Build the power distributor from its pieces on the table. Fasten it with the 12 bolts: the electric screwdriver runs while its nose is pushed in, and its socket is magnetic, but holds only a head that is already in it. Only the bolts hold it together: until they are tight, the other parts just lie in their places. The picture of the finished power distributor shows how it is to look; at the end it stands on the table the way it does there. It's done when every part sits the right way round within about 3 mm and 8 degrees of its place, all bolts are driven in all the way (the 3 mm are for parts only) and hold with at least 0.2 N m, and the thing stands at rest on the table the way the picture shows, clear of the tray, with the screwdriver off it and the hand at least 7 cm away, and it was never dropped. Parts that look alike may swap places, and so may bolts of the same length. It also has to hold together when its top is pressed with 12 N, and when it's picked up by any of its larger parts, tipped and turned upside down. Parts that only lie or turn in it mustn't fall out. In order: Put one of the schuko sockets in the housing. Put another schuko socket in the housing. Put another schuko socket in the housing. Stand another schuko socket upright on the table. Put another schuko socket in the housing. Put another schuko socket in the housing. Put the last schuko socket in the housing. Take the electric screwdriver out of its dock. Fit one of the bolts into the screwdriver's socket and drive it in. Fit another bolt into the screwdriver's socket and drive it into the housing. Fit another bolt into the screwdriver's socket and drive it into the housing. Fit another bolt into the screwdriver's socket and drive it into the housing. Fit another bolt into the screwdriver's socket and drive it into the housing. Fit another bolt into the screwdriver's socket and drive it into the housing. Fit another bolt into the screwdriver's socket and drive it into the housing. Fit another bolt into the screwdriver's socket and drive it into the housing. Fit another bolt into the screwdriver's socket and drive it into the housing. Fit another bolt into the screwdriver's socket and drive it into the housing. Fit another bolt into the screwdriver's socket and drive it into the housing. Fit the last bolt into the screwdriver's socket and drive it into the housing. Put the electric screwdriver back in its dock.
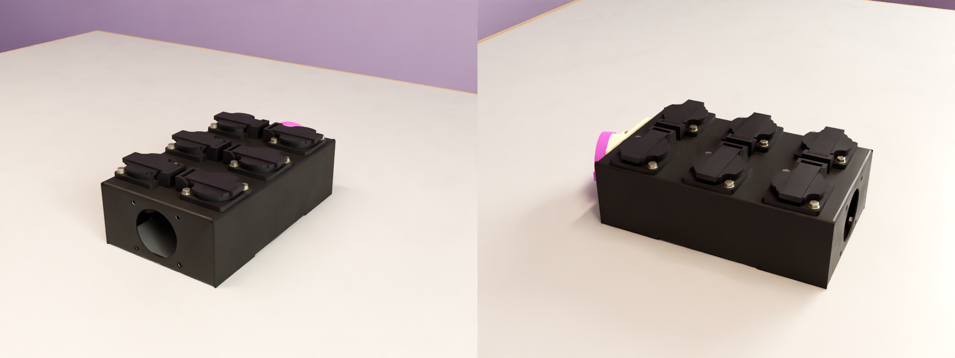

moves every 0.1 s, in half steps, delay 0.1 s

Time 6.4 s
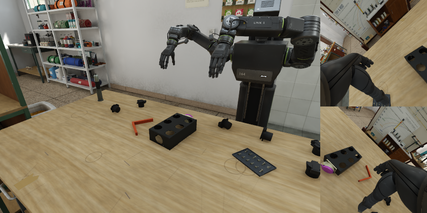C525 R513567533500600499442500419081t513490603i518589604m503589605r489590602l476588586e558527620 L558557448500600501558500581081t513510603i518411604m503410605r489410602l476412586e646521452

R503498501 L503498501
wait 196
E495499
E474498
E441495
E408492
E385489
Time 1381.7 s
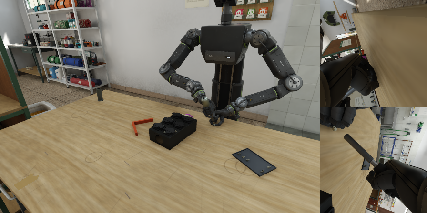C525 R556621462473562426593495463000t530553586i516529561m504526563r493522560l482523558e512586568 L572646485451553431582500442000t514466591i516455591m505463557r492465550l482466545e681595505

R514520515r499515485
Lt502498498
hold
hold
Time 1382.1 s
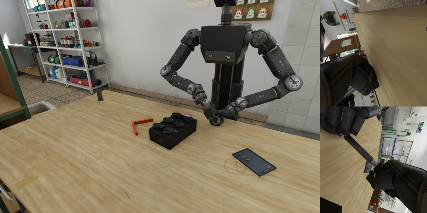C525 R558624464473562426593495463000t530553586i516529561m504526563r493522560l482523558e513588569 L572646485451553431582500442000t514466590i516455591m505463557r492465550l482466545e681595505

hold
hold
hold
Rm500512484r498515485
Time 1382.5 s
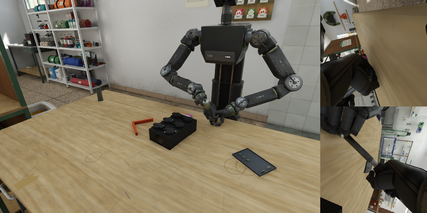C525 R558624464473562426593495463000t530553586i516529561m504526563r493522560l482523558e513588569 L572646485451553431582500442000t514466590i516455591m505463557r492465550l482466545e681595505

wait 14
Ri501507485
Rl499512479
hold
hold
hold
Rr497515485
hold
hold
hold
hold
hold
Rr499515484
Ri500508485
hold
hold
Rr498515485
hold
hold
Lt502496499i500503499l500500501
L500500503t502494497i501505497m500500499r500500499l500500499
L500498503m500500498r499500498
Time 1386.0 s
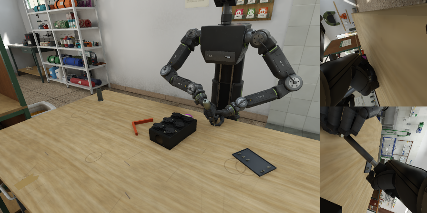C525 R558624464473562426593495463000t530553586i516529561m505526563r493522560l482523559e513588569 L572646485451553431582500442000t514466590i516455591m505463557r492465550l482466546e681595505

hold
Lm500500498r500499498l500499498
Lm500499498
Lr500499498
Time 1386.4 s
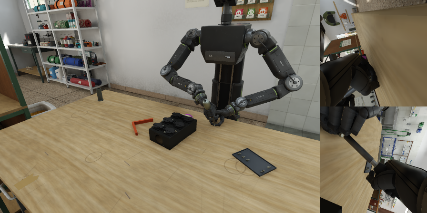C525 R558624464473562426593495463000t530553586i516529561m505526563r493522560l482523559e513588569 L572646485451554431582500442000t515466590i516455591m505463554r491464548l482465543e681595505

hold
hold
hold
hold
hold
hold
hold
hold
hold
Lt502493496
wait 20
Rl498511479
hold
hold
hold
Rm501512485
Ri501507484l499512479
hold
hold
Rm500512484
hold
Rm499512484l499512479
hold
Lt503493496
hold
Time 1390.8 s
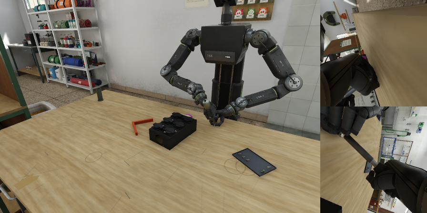C525 R558624464473562426593495463000t530553586i517529561m505526563r493522560l482523558e513588569 L572646485451553431582500442000t515466590i516455591m505462553r491464547l482465543e681595505

hold
hold
hold
Li501505498
hold
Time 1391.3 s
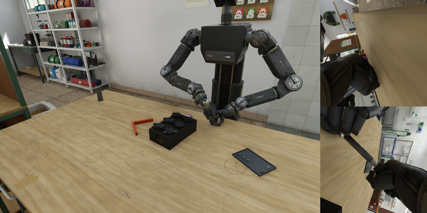C525 R558624464473562426593495463000t530553586i517529561m505526563r493522560l482523558e513588569 L572646485451553431582500442000t515466590i516455591m505462553r491464547l482465543e681595505

hold
hold
hold
hold
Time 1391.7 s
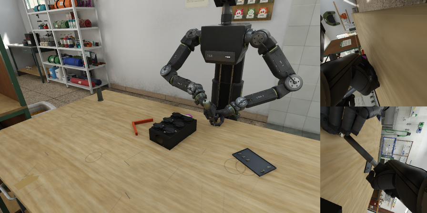C525 R558624464473562426593495463000t530553586i516529561m505526563r493523560l482523559e513588569 L572646485451553431582500442000t515466590i516455591m505462553r491464547l482465543e681595505

Ri500508485
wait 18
Rr498515486
hold
hold
Rm500512483r498515485
hold
hold
hold
Rr498514484
hold
hold
Rr499514483
hold
hold
hold
hold
hold
hold
Rr498514483
hold
Rm500512484
hold
hold
Rr499514482
hold
hold
hold
hold
hold
hold
Rr498515484
hold
hold
hold
Ri501507484
hold
Rr498515485
hold
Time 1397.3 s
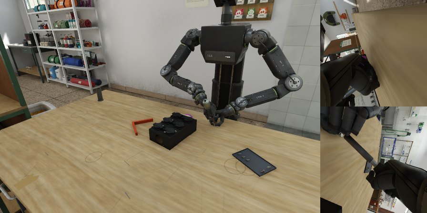C525 R558624464473562426593495463000t530553586i517529560m505526563r493522559l482523558e513588569 L572646485451553431582500442000t515466590i516455591m505462553r491464547l482465543e681595505

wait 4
R504494505496500505500
R510488507494500515500
R518482511488500524500
R522478513483500530500
R525478517481500534500
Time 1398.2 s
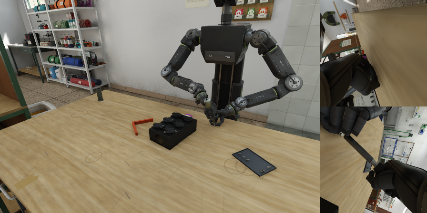C525 R560622465467554423593504463000t530553586i517529560m505526563r493522559l482523558e516591571 L572646485451553431582500442000t515466590i516455591m505462553r491464547l482465543e681595505

R526478518479500536500l499512479 Li501505497
R529480519479500536500
R530482520479502533500i500508485
R526486518483502528500
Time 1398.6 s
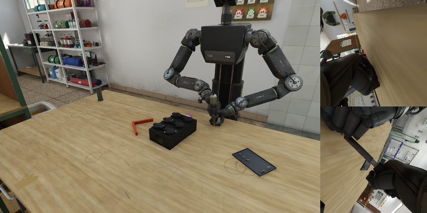C525 R564618467458536417591518462000t530553586i517529560m505526563r493522559l483523558e521597574 L572646485451553431582500442000t516466590i517455591m505462553r491464547l482465543e681595505

R521490514487502520500
R513492508492500513500
R508496504
R502500503
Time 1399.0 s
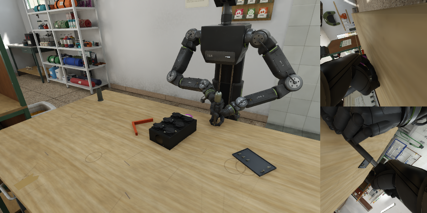C525 R566617469454527415588524460000t530553586i516529561m505526563r493522559l482523558e525599575 L572646485451553431582500442000t516466590i517455591m505462553r491464547l482465543e681595505

hold
hold
R500500503r498515485
hold
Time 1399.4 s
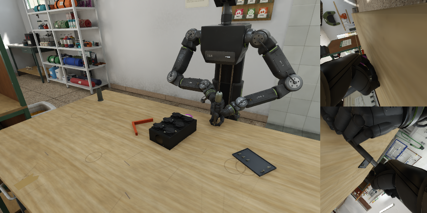C525 R567617469454527415588525460000t530553586i516529561m505526563r493522559l482523558e525599576 L572646485451553431582500442000t516466590i517455591m505462553r491464547l482465543e681595505

hold
R501498502
Rm499512484
hold
hold
hold
Rm500512484
hold
hold
hold
hold
Rr498515486
hold
hold
Rr498515485
hold
Rm500512484
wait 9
Rl498511479
hold
hold
Ri501507485
hold
Rl499512479
hold
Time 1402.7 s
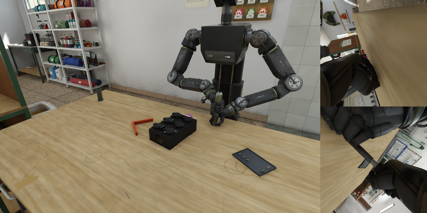C525 R567617469454527415588525460000t530553586i516529561m505526563r492522560l482523558e525599576 L572646485451553431582500442000t516466590i517455591m505462553r491464547l482465543e681595505

hold
hold
hold
Rl499512479
hold
Rr499515484
hold
hold
hold
Rr498515485
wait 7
Ri500508485
hold
Rr497515485
hold
Lt502494497
Rr498515485
hold
hold
hold
hold
hold
Rr499515485
hold
hold
hold
hold
hold
hold
Rr498515485
hold
hold
hold
hold
hold
Rm501512484
hold
R501498504
R501500504
Rm500512484
R500502503
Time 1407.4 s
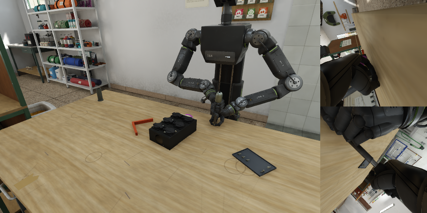C525 R567617469454527415588525460000t530553586i516529561m505526563r493522560l482523558e525600576 L572646485451553431582500442000t516466590i517455591m505462553r491464547l482465543e681595505

R500502503
R500502503m499512484
R500502503
R500502503
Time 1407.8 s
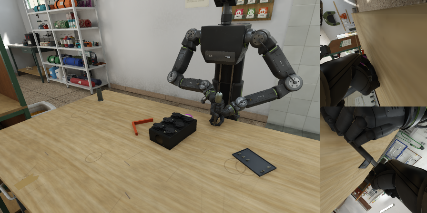C525 R567618469454527415588525460000t530553586i516529561m505526563r493522560l482523558e525600576 L572646485451553431582500442000t516466590i517455591m505462553r491464547l482465543e681595505

R498504501
R498504501
R500506500
hold
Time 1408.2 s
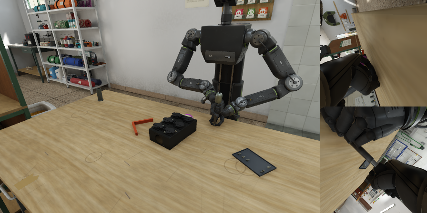C525 R567618469454528416588524460000t530553586i516529560m504526563r493522560l482523558e525599576 L572646485451553431582500442000t516466590i517455591m505462553r491464547l482465543e681595505

hold
R498504501
hold
R500504503
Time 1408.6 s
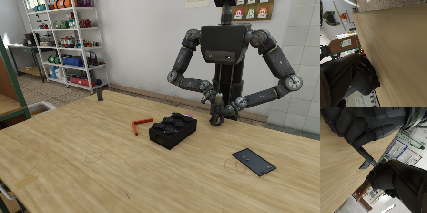C525 R567619469454528416588525460000t530553586i516529560m504526563r493522560l482523558e525599575 L572646485451553431582500442000t516466590i517455591m505462553r491464547l482465543e681595505

R501504502i501508485
hold
R501502502
R501502504
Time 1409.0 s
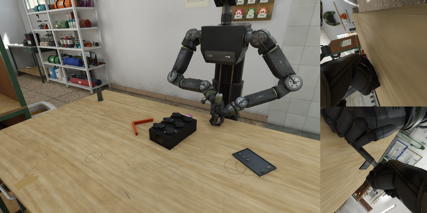C525 R567619469454528416588525461000t530553586i516529560m504526563r493522560l482523558e525599575 L572646485451553431582500442000t516466590i517455591m505462553r491464547l482465543e681595505

R498502504
R496502505m500512485
R495502504
hold
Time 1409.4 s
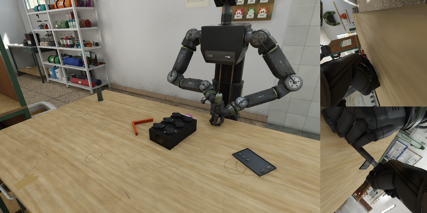C525 R567619469454528416588525460000t530553586i516529560m505526563r493522560l482523558e525599576 L572646485451553431582500442000t516466590i517455591m505462553r491464547l482465543e681595505

R497504502
R498504501
R500504500
R502504499
hold
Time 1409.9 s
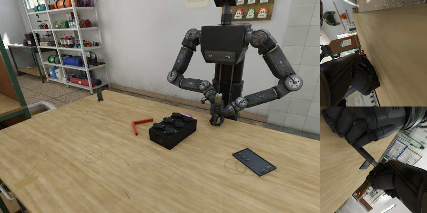C525 R567619469454529416588524460000t530553586i516529560m505526563r493522560l482523558e525599575 L572646485451553431582500442000t516466590i517455591m505462553r491464547l482465543e681595505

R501504502
R500504503
R498504504
R498504504
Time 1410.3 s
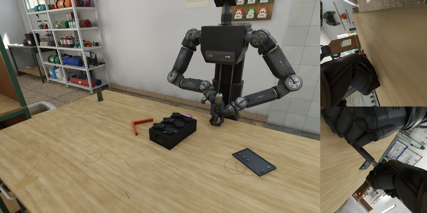C525 R567619469454529416588525461000t530553586i516529560m505526563r493522560l482523558e525599575 L572646485451553431582500442000t516466590i517455591m505462553r491464547l482465543e681595505

hold
Rm501512484
hold
R500500503r498515486
Rm500512484
R500500503
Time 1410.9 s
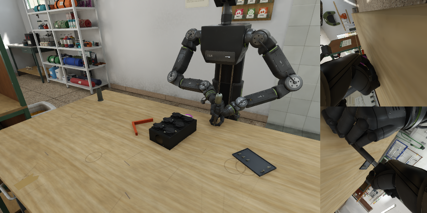C525 R567619469454529416588525460000t530553586i517529560m505526563r493523560l482523558e525599575 L572646485451553431582500442000t516466590i517455591m505462553r491464547l482465543e681595505

hold
hold
Rr498515485
hold
Rm499512484
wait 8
Lt502493496
hold
Rm500512484
hold
hold
Rr498515484
hold
hold
hold
hold
hold
hold
Rm501512483
hold
hold
hold
hold
Rm500512484
Rr499515485
hold
Rm499512484
Ri500508486r498515485
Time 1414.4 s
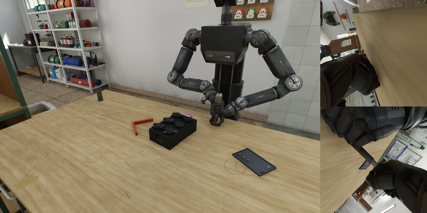C525 R567619469454528416588524460000t530553586i516529560m504526563r493522560l482523558e525599576 L572646485451553431582500442000t516466590i517455591m505462553r491464547l482465543e681595505

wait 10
R498500501m500512484
R498498501
R500496503
R500496503
R500494503
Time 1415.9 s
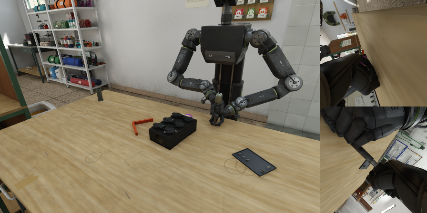C525 R567618469454528416588525460000t530553586i516530560m504526563r493522560l482523558e525599576 L572646485451553431582500442000t516466590i517455591m505462553r491464547l482465543e681595505

R500494500
R500490500i501507485
R502486499
R496486498501500494500
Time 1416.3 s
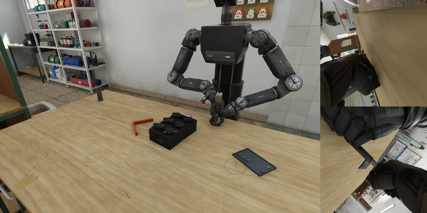C525 R567618469454527415588525460000t530553586i517530561m505526563r493522560l482523558e525599575 L572646485451553431582500442000t516466590i517455591m505462553r491464547l482465543e681595505

R488496494510500483500
R474510489519500466500
R461524481530500450500
R454526479533500443500
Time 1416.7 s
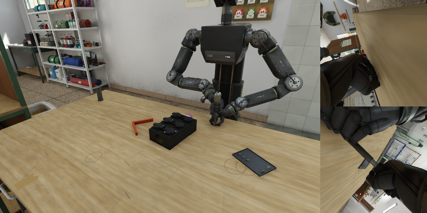C525 R564618467458537417591517461000t530553586i517530560m505526563r493522560l482523558e521596573 L572646485451553431582500442000t516466590i517455591m505462553r491464547l482465543e681595505

R458522481529500449500
R468514487521500462500
R482508493513500478500
R492502499 L501502502
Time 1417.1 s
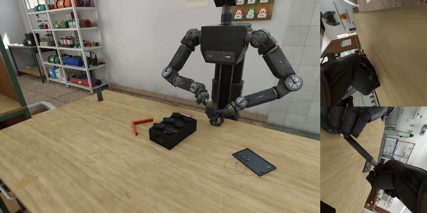C525 R558623464472560426593497462000t530553586i517530560m505526563r493522560l482523558e514589569 L572646485451554431582500442000t516466590i517455591m505462553r491464547l482465543e681595505

hold
Rm501512484
hold
Ri500507485
Rm500512484
Rr497515486
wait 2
Rr498515485
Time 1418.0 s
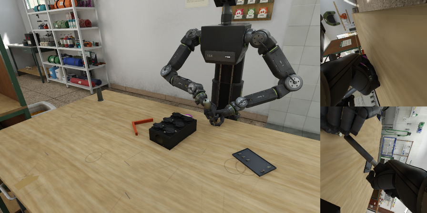C525 R558624464473561426593496462000t530553586i516529560m504526563r492522559l482523558e514589569 L572646485451553431582501442000t516466590i517455591m505462553r491464547l482465543e681595505

hold
Rm499512484
hold
hold
hold
hold
Rr499515485
hold
hold
hold
hold
Rm500512484
hold
hold
hold
Rr498515485
hold
hold
hold
hold
hold
hold
hold
Rm501512484
hold
hold
hold
Ri501507484
Rm500512484
hold
Rm499512484
Ri500507484
hold
hold
hold
Rr497515484
hold
hold
Rr498515485
hold
hold
hold
hold
hold
hold
Rm500512484r499515485
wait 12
Rr498515485
hold
hold
hold
hold
hold
hold
Ri500507485m501512484r498515486
hold
hold
hold
Rm500512484
hold
hold
hold
Rm499512484
Rr498515485
hold
hold
hold
hold
hold
hold
Ri501507485
hold
hold
Rm500512484
hold
hold
hold
hold
hold
hold
Ri500507485
hold
hold
hold
hold
hold
Rr498515484
hold
hold
Rr498515485
hold
hold
Rm501512484
hold
hold
hold
Rm500512484
hold
hold
hold
Rm499512484
hold
hold
hold
hold
hold
hold
hold
hold
hold
hold
Rm500512484
hold
hold
hold
hold
hold
hold
hold
hold
Rr498515486
hold
hold
R504494505498500504500
R509490508493500510500
R515484514486500518500m501512484
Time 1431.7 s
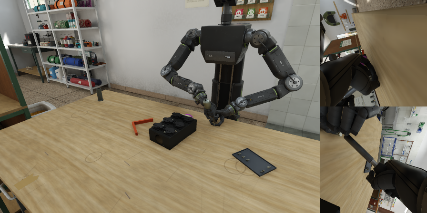C525 R558623464472561426593497462000t530553586i516530560m504526563r493522560l482523558e514589569 L572646485451553431582501442000t516466590i517455591m505462553r491464547l482465543e681595505

R519480518479500523500
R521478522476502528500r499515485
R522478523474502529500
R522480523474504529500m500512484 L501500502
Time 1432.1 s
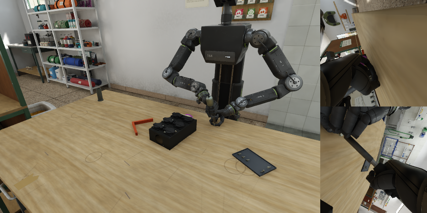C525 R561619467463545419592506462000t530553586i516530560m505526563r493523560l482523558e519595575 L572646485451553431582501442000t516466590i517455591m505462553r491464547l482465543e681595505

R521482524474504529500
R519484523476502525500
R516488518483502520500m499512484r498515485
R512492513490502513500
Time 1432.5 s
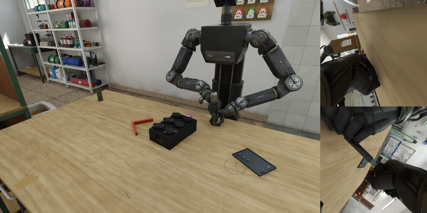C525 R564617470457529414590514459000t530553586i516530560m505526563r493523560l482523558e525601580 L572646485451554431582500442000t516466590i517455591m505462553r491464547l482465543e681595505

R508498507
hold
R500502503500500500500
hold
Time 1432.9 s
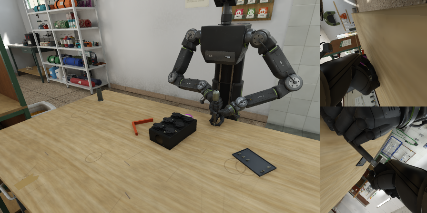C525 R565616471455524414589516458000t530553586i516530560m505526563r493523560l482523558e527602581 L572646485451553431582500442000t516466590i517455591m505462553r491464547l482465543e681595505

hold
R500500503
hold
Rr497515485
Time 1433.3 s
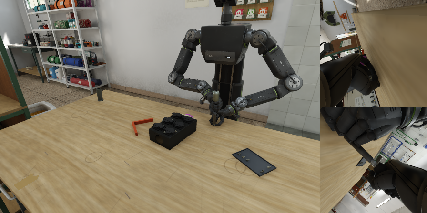C525 R565617471455524414589516458000t530553586i516530560m505526563r493523560l482523558e527602582 L572646485451553431582500442000t516466590i517455591m505462553r491464547l482465543e681595505

hold
hold
hold
hold
hold
hold
hold
Rr499515484
hold
hold
Rr498515485
hold
hold
hold
hold
hold
hold
Rm500512484
Rl498511479
hold
Ri501507485
hold
hold
hold
Rl499512479
hold
hold
hold
hold
hold
Rl499512478
hold
hold
hold
Ri500507485
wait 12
Rr497515486
hold
hold
Rr498515485l499512479
hold
hold
hold
hold
hold
Rr499515485
hold
hold
hold
hold
hold
hold
hold
hold
hold
Rr498515485
hold
hold
hold
hold
Ri501507485
hold
hold
hold
hold
R501498502
hold
Rr497514484
R502500503
Ri500507485
R501502502r498515485
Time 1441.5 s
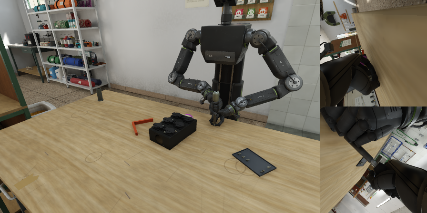C525 R565617471455524414589516458000t530553586i517529560m505526563r492522559l482523558e527602582 L572646485451553431582500442000t516466590i517455591m505462553r491464547l482465543e681595505

Rm499512484
R498502501
R498502501
R498504501
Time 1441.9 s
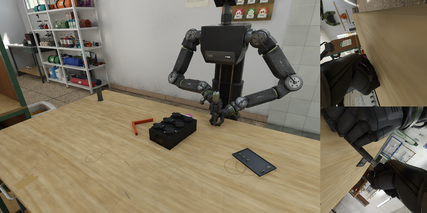C525 R565617471456524414589516458000t530553586i516529560m504526563r492522559l482523558e527602581 L572646485451553431582500442000t516466590i517455591m505462553r491464547l482465543e681595505

hold
Rm500512484
R501504502
Rr499515485
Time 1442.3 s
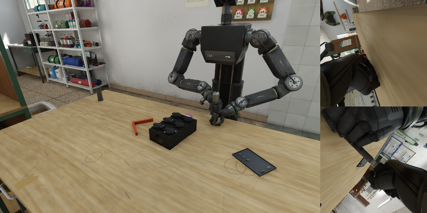C525 R565618471456525414590516459000t530553586i516529560m504526563r492522559l482523558e527602581 L572646485451553431582500442000t516466590i517455591m505462553r491464547l482465543e681595505

R501504502
hold
hold
hold
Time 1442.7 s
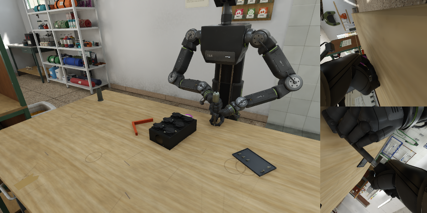C525 R565618470456526414590516459000t530553586i516529560m504526563r493522559l482523558e527602581 L572646485451553431582500442000t516466590i517455591m505462553r491464547l482465543e681595505

hold
R500502503m500512484
R499500506
Ri501507485
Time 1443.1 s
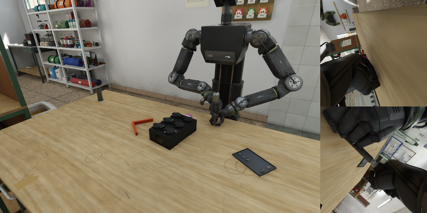C525 R565618471456525414590516459000t530553586i516530560m505526563r493522559l482523558e527602581 L572646485451554431582500442000t516466590i517455591m505462553r491464547l482465543e681595505

R498502504
R498502501
hold
R500502500r498515485
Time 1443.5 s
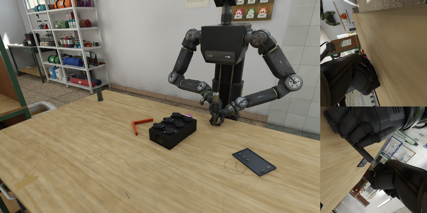C525 R565618471456525414590516458000t530553586i517530560m505526563r493522559l482523558e527602581 L572646485451553431582500442000t516466590i517455591m505462553r491464547l482465543e681595505

R502502499
R503502500
R504500502
R502500503
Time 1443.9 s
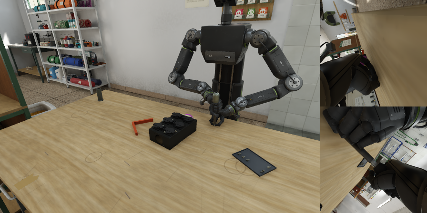C525 R565619470456525414590516459000t530553586i517529560m505526563r493522560l482523558e527602581 L572646485451553431582500442000t516466590i517455591m505462553r491464547l482465543e681594505

R501502504
hold
R498502504
hold
R500502503
